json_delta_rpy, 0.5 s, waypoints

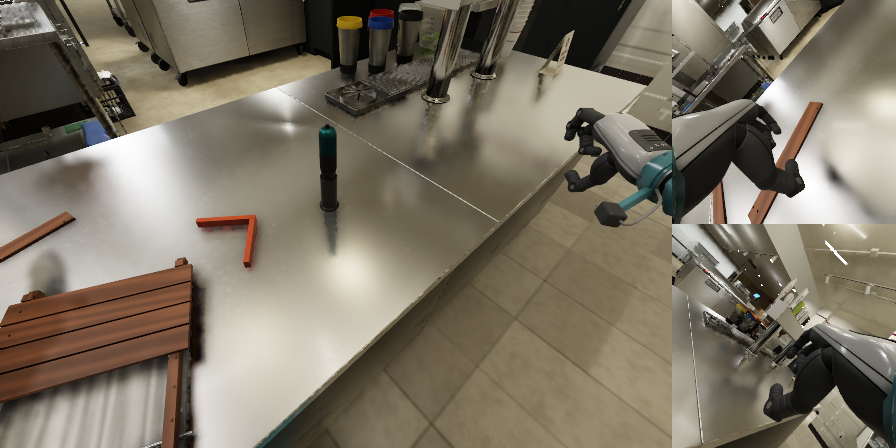R 589 -380 216, 64 0 -77, 77 0 64, 30, tips 16 16 107, 16 78 108, 6 44 74. L 516 654 85, 6 -2 -100, -89 -46 -4, 30, tips 16 -16 107, 16 -78 107, 6 -43 74. Base. Head 0 48. Camera 193 0 492, 67 0 -74, 0 -100 0

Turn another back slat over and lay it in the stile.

{"right": {"position": {"x": 0.0, "y": 0.1, "z": -0.4}, "thumb": {"thumb_x": -0.1, "thumb_y": -0.3, "thumb_z": 0.3}, "index": {"index_x": -0.1, "index_y": 0.1, "index_z": 0.0}, "middle": {"middle_x": 0.0, "middle_y": 0.2, "middle_z": -0.6}}, "left": {"position": {"x": 12.4, "y": 41.0, "z": -20.8}, "rotation": {"roll": 0.4, "pitch": 2.3, "yaw": 21.2}, "thumb": {"thumb_x": -0.8, "thumb_y": -0.4, "thumb_z": 0.0}, "index": {"index_x": 0.0, "index_y": -0.1, "index_z": 0.0}, "middle": {"middle_x": 0.0, "middle_y": -0.2, "middle_z": -0.5}}, "base": {"forward": -0.1, "left": 0.0, "turn_left": 0.0}}
